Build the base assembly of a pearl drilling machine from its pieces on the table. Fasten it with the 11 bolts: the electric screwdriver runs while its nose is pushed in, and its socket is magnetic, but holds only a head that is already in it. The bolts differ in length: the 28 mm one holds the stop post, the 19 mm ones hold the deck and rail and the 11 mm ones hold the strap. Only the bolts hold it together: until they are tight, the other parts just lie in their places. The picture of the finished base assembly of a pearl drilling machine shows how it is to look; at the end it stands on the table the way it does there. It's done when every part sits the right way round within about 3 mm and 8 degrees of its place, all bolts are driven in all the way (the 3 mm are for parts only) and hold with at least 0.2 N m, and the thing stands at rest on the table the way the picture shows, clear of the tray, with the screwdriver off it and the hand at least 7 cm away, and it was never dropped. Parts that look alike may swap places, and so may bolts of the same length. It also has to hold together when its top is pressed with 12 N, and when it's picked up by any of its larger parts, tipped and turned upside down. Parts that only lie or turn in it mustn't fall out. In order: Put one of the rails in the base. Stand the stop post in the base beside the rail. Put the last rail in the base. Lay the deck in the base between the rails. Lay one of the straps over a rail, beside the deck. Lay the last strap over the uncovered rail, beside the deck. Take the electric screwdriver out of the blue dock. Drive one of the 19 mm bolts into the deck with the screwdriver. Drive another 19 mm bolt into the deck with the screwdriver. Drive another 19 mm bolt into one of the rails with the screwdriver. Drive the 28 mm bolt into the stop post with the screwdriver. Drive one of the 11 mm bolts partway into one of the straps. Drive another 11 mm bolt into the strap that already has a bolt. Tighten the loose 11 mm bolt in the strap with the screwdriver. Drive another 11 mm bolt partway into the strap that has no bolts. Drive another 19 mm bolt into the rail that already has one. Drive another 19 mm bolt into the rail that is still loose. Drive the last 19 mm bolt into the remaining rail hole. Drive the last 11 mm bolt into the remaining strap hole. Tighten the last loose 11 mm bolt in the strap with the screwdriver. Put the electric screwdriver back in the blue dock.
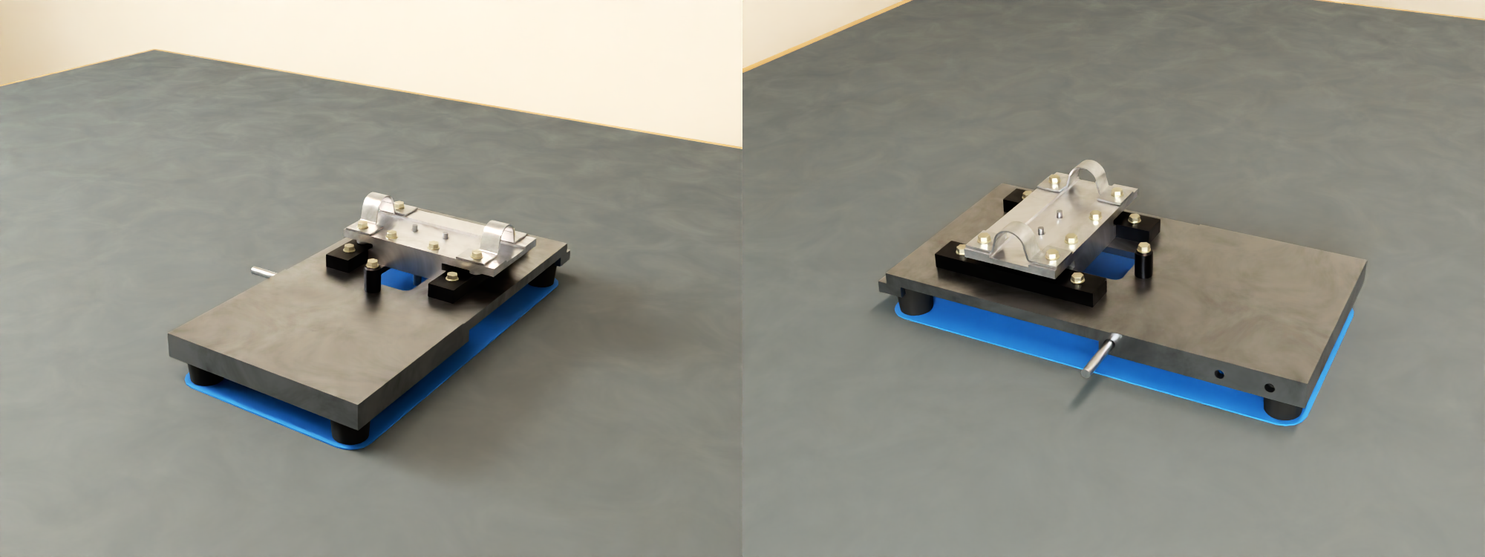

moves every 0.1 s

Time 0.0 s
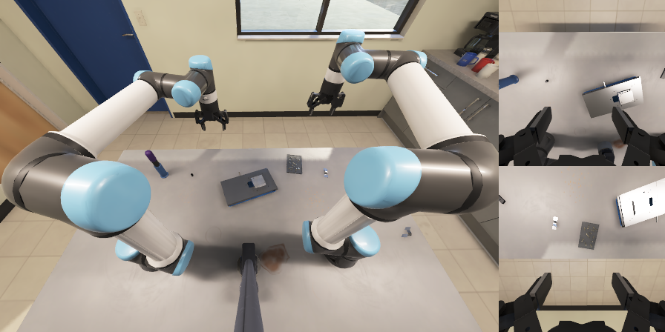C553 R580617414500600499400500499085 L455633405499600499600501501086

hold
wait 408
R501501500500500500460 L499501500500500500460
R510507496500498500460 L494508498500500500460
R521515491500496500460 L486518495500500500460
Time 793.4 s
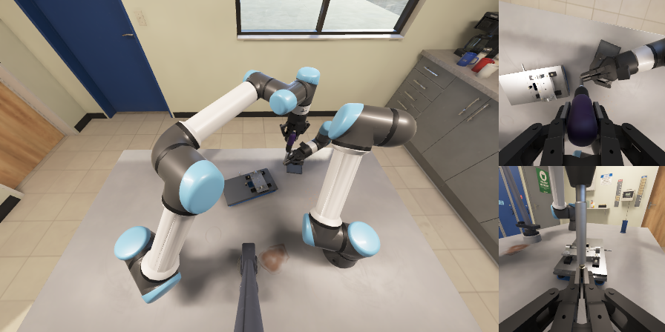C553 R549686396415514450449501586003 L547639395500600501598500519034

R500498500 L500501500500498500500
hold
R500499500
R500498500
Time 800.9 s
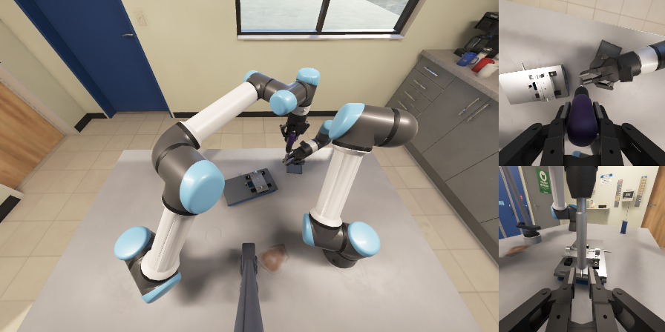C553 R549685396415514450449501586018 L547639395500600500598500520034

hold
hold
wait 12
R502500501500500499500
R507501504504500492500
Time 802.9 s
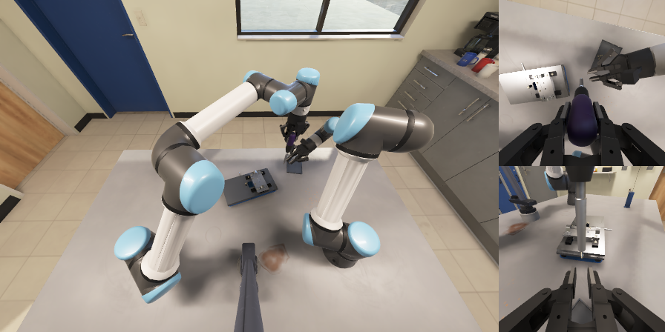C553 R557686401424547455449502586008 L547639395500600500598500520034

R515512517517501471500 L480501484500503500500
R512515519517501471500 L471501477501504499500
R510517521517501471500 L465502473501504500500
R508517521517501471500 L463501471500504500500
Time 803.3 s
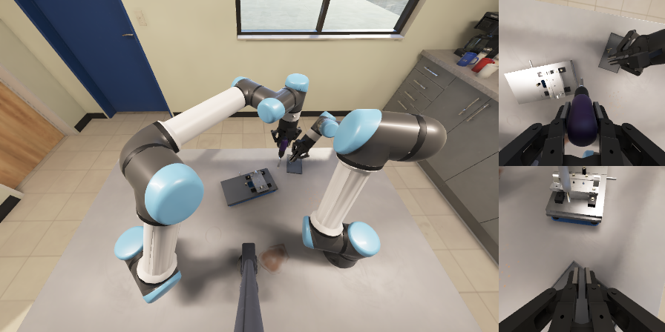C553 R563693409452582471451502587008 L535640386501600501599499515034

R508516521518501470500 L462502470499505500500
R508516520518501471500 L463501470500505500500
R507517519516500474500 L462502470500504501500
R505518513511500482500 L463501471500504501500
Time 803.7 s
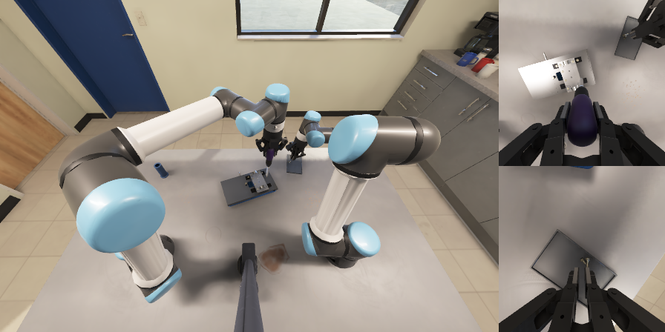C553 R566700417489599493452501588008 L519642373501600501600499508034

R502518507507500489500 L464503472500505500500
R501512503504500494500 L469509475500504500500
L476515480500503501500
L487518489
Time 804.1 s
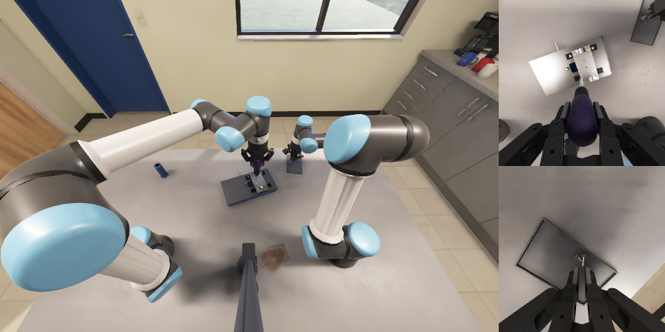C553 R567705419500600499452501588008 L505646362502600502600498502034

L495517496
L499510500
hold
L501499501
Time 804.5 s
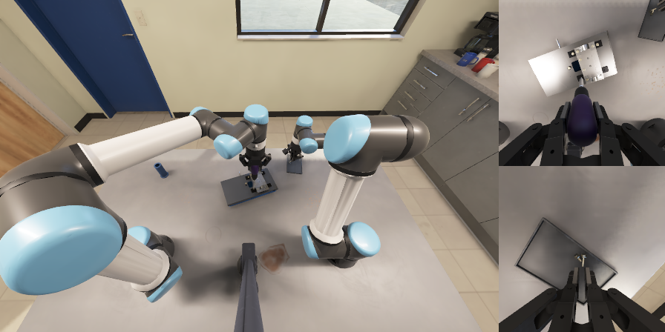C553 R567705419500600499452500588008 L504651361501600501600499501034

hold
hold
hold
hold
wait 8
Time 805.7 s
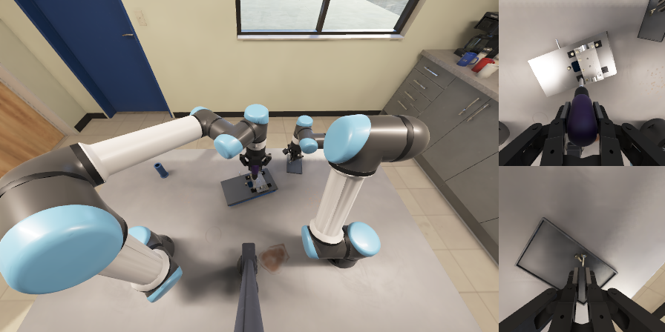C553 R567705419500600499452500588008 L504651361501600501600499501034

hold
hold
hold
hold
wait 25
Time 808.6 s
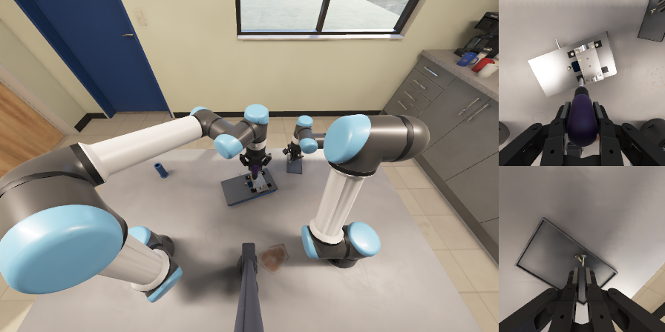C553 R567705419500600499452500588008 L504651361501600501600499501034

hold
hold
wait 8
R499502500
R499505501 L500500499
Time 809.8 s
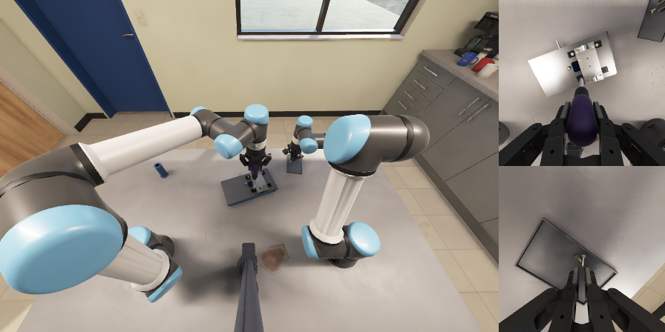C553 R567706419500600499452500588008 L504651361501600501600499501034

R499507501 L499501499
R500506501 L499502500
R500504500 L500501500
R500502500 L500501500
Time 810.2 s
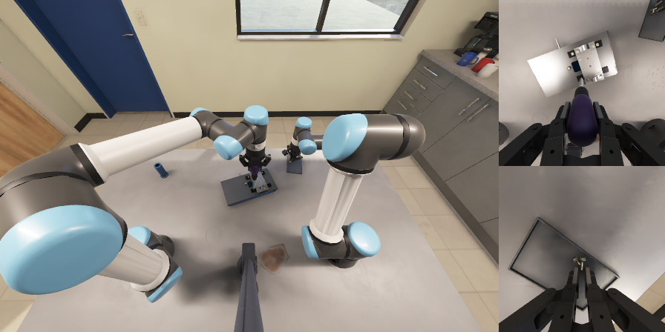C553 R567708420500600499452501588008 L504652361501600501600499501034

R500502500 L500501500
R500503500 L500501500
L500501499
R500501500
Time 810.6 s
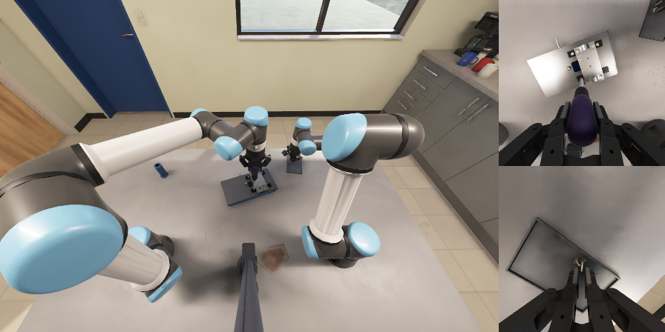C553 R567709420500600499452500588008 L504653361501600501600499501034

L500501500
hold
L499501500
hold
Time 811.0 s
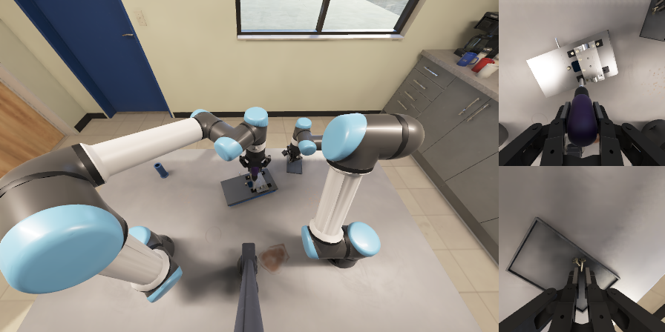C553 R567709420500600499452500588008 L504654361501600501600499501034

L500501500
L500502500
hold
L500502500
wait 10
L500501500
R500500500 L500500500
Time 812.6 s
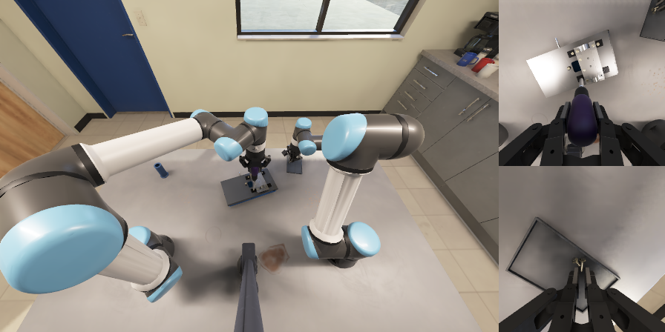C553 R567709420500600499452500588008 L504654361501600501600499501034

hold
L499500500
hold
R500500500500501500503
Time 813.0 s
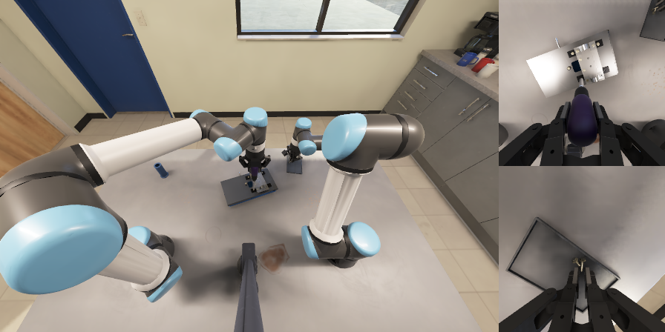C553 R567709420500600499452500588008 L503654361501600501600499501034

R500500500500501500503
R500500500500500500497 L500501500
R500500500500500500489
hold
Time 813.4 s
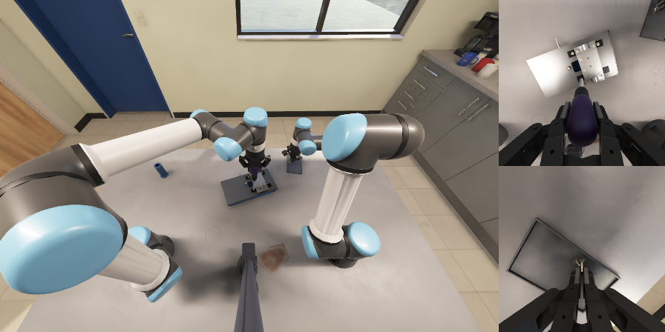C553 R567709420500600499453500588003 L503654361501600501600499501034

L501501500
L501502500
hold
L499502500
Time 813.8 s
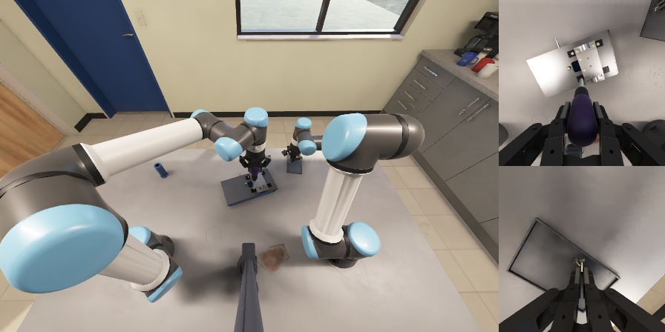C553 R567709420500600499453500588003 L504654361501600501600499501034

hold
L500502500
hold
hold
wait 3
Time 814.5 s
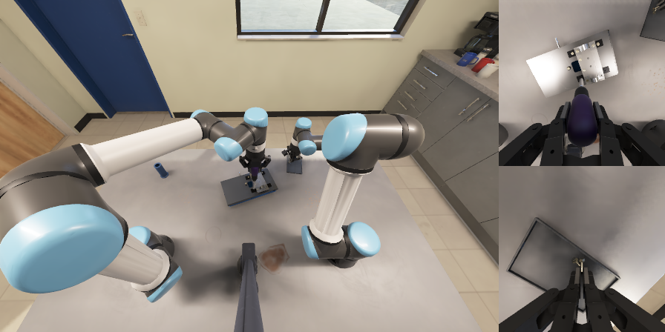C553 R567709420500600499453500588003 L504654361501600501600499501034

R502499503 L500501499
R505498505 L500500499
R506499506 L499500499
R504501505
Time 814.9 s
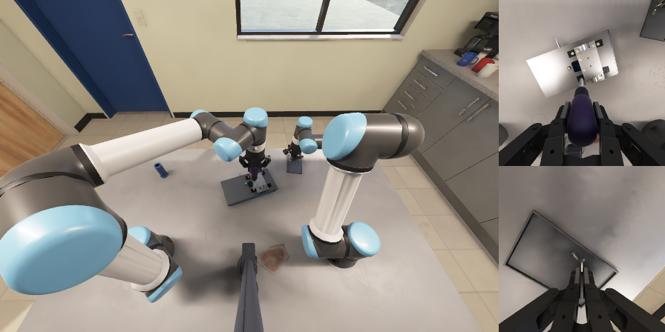C553 R568708422500600499453500588003 L503654360501600502600499501034

R502502502
L499501499
hold
R500500500500500500514
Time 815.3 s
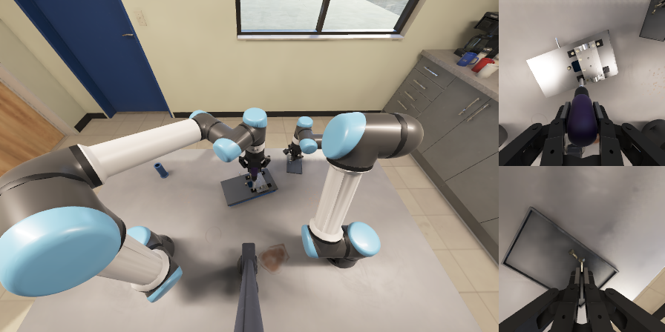C553 R569709422500600499453500588003 L503654360501600502600499501034

R500500500500500500508 L500501499
L501501499
hold
L501501500
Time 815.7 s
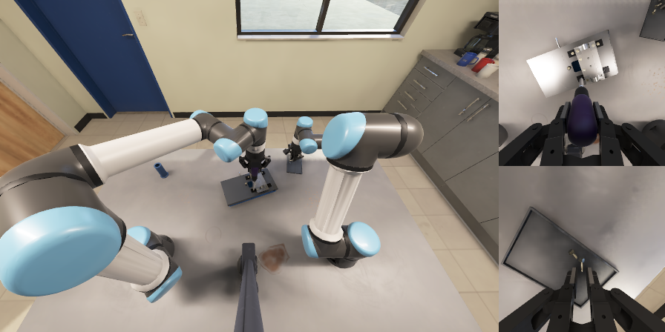C553 R569709422500600499453500588014 L503654360501600502600499501034

R496500498 L502501500
R492499496
R493499496 L501501501
hold
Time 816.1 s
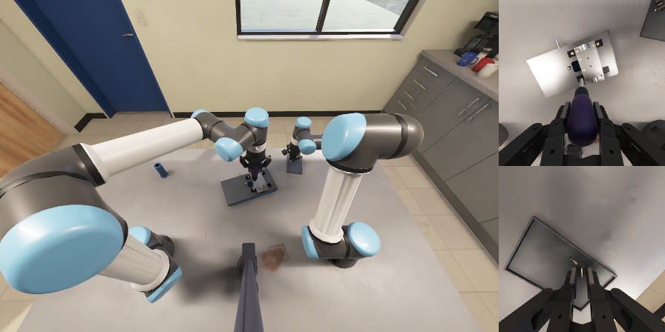C553 R566709421500600499453500588014 L504654361500600502600500501034

L500500501
L500500501
L499501502
hold
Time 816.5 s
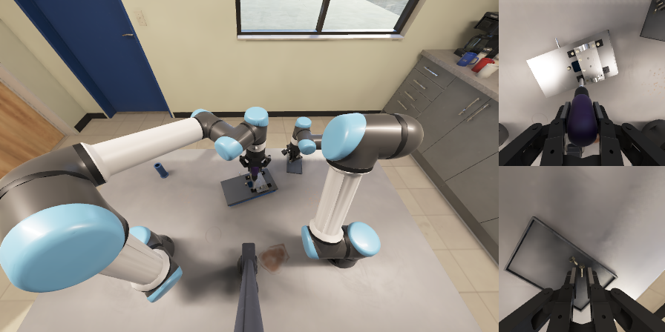C553 R566709421500600499453500588014 L504654361501600501600499501034

hold
L499500500
L498500499
hold
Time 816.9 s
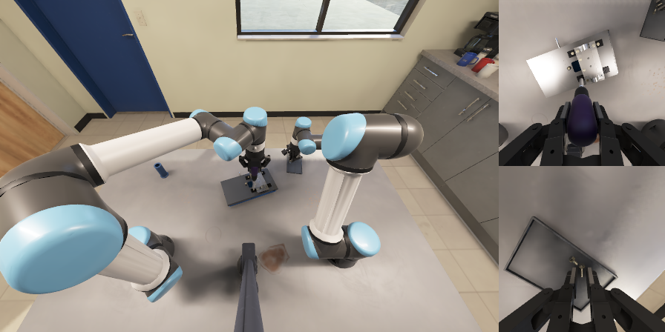C553 R566709421500600499453500588014 L503654361501600501600499501034

L499501499
L499501499
hold
L500501500
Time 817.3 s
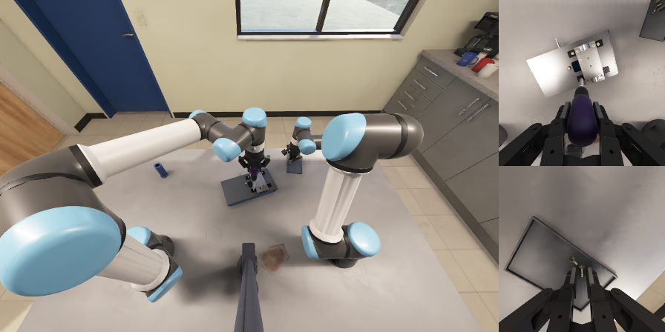C553 R566709421500600499453500588014 L503654360502600502600498501034

L501502500
hold
L501502500
hold
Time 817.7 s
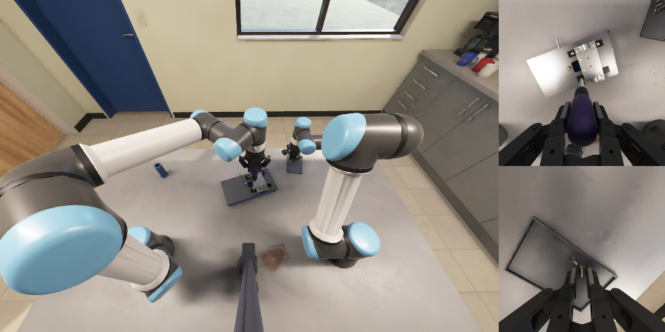C553 R566709421500600499453500588014 L504654361501600502600499501034

L500502500
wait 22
R500501500 L500501500
R500502500 L500500500
L500500501
